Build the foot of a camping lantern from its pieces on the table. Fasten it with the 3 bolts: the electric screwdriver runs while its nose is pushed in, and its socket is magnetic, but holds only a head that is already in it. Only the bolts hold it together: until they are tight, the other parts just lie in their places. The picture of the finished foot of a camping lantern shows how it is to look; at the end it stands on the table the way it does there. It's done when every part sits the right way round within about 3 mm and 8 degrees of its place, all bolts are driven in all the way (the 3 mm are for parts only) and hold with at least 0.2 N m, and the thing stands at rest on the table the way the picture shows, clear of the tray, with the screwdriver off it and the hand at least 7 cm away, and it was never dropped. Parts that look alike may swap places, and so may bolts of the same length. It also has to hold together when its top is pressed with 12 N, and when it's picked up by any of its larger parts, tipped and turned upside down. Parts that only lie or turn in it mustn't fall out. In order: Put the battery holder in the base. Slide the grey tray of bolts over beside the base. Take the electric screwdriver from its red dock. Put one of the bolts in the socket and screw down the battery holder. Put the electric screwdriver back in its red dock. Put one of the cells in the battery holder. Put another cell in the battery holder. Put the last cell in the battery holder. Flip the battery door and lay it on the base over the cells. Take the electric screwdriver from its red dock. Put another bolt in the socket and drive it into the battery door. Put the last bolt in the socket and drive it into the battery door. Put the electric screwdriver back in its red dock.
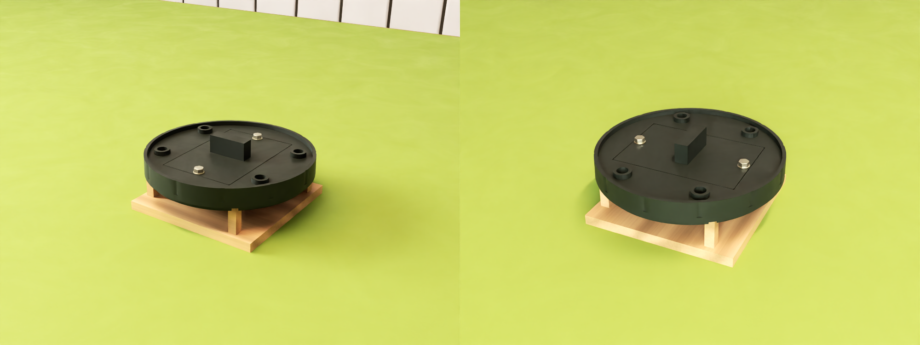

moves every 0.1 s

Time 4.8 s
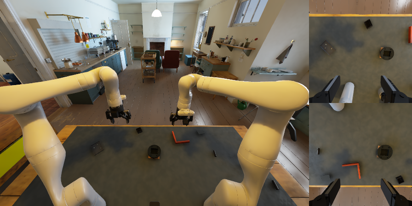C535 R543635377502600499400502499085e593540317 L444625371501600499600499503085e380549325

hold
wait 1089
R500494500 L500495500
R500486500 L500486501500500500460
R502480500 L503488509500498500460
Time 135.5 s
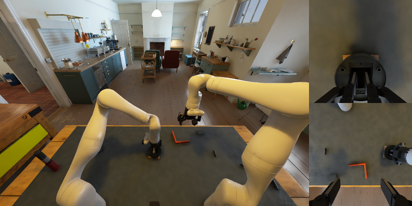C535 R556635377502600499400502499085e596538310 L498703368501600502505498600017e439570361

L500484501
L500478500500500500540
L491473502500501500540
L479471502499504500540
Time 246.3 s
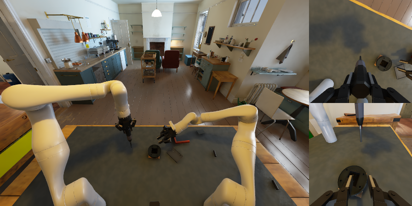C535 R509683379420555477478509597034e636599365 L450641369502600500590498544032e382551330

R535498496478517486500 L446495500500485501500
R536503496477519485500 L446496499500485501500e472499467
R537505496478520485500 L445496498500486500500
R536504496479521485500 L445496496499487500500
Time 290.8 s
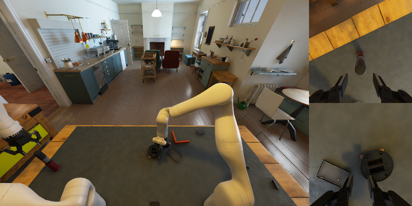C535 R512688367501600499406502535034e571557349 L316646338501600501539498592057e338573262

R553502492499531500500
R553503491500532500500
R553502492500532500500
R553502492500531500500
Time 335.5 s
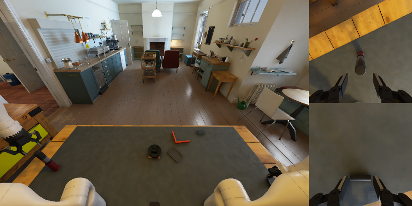C535 R692706315483599503528502596058e660570279 L316646338501600501539499592057e338573262

R500503500
hold
hold
R500500500500500500483
hold
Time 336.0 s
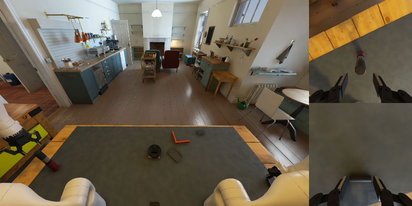C535 R692707315483598503528502596058e661570279 L316646338501600501539499592057e338573262

hold
hold
hold
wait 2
R500500500500500500490
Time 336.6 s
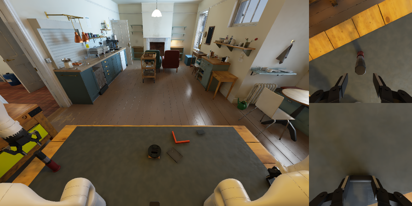C535 R692707315483598503528502596048e661570279 L316646338501600501539499592057e338573262

hold
hold
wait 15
R500493500
R499483500
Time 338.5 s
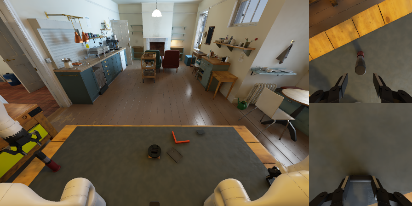C535 R692707315483598503528502596048e660570279 L316646338501600501539499592057e338573262

R494471503500502500500
R485465506499503501500
R472469512499505500500
R461479518499508500500
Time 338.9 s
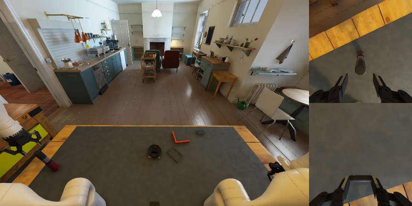C535 R688695317483599503531502595048e651560280 L316646338501600501539499592057e338573262

R454490521498509500500
R454495521498510500500
R452498522498510500500
R452499522499510500500
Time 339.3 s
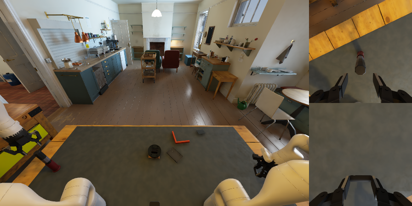C535 R666691326484599502546505589048e640552287 L316646338501600501539499592057e338573262

R452498522499509500500
R452499521498510500500
R452498522498510500500
R451499522499510500500
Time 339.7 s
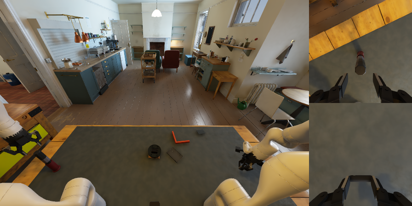C535 R646690335485599502558508581048e629546296 L316646338501600501539499592057e338573262

R451499521499509500500
R451499520499509500500
R453498519499510500500
R453498517499510500500
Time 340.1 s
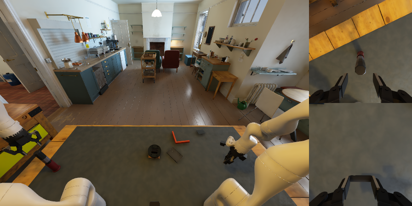C535 R625690344486599502570509571048e619543303 L316646338501600501539499592057e338573262

R454499515499509500500
R456500515499508500500
R457500514499508500500
R458499513499508500500
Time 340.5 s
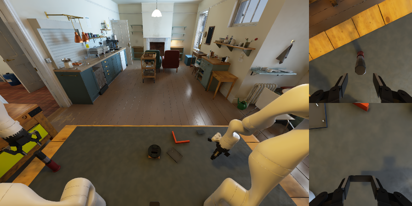C535 R606689350487599501578510561048e609541310 L316646338501600501539499592057e338573262

R459499511499508500500
R459499509499508501500
R459498509499508500500
R459498509499508500500
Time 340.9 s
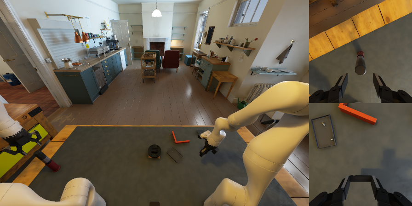C535 R588689354487599501585511551048e600540315 L316646338501600501539499592057e338573262

R459499508499508500500
R459500507499508500500
R459500507499508500500
R459500506499508500500
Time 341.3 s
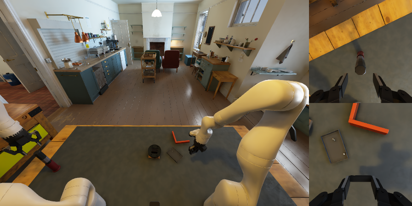C535 R571689357488599501591511540048e590540319 L316646338501600501539499592057e338573262

R457499505500508500500
R456499505500508500500
R456499505499508500500
R456499505499508500500
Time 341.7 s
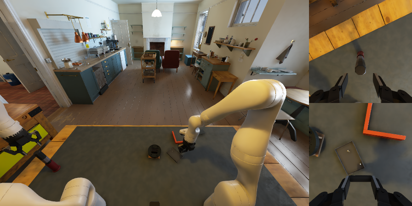C535 R553688359489599501595511529048e579541322 L316646338501600501539499592057e338573262

R454499504499508500500
R451499504499509500500
R449499504499510500500
R448499505499510499500
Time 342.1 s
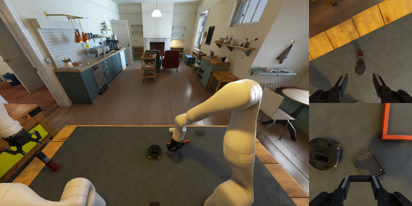C535 R532688361489599501598511515048e567543325 L316646338501600501539499592057e338573262

R448500504499510499500
R447500504499509499500
R449501504499509500500
R453503504499509500500
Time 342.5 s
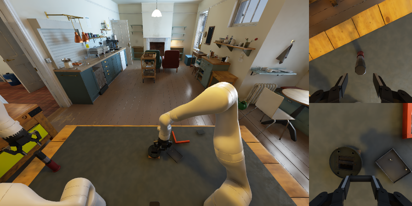C535 R510688363491600500600509501048e552548327 L316646338501600501539499592057e338573262

R465511503500507500500
R476518502500504500500
R489520501500502500500
R496515501
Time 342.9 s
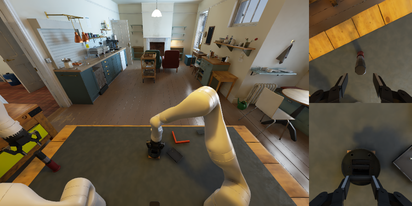C535 R499694364492600500599508493048e542554330 L316646338501600501539499592057e338573262

R499508500
R500503500
hold
R501500500
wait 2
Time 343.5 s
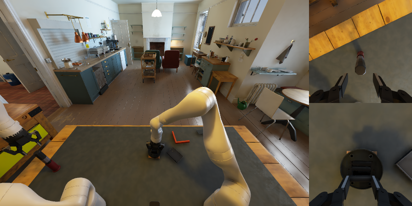C535 R498696364491600501599509493048e541554331 L316646338501600501539499592057e338573262

hold
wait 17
R500501500
R500503500499500500500
R500504499
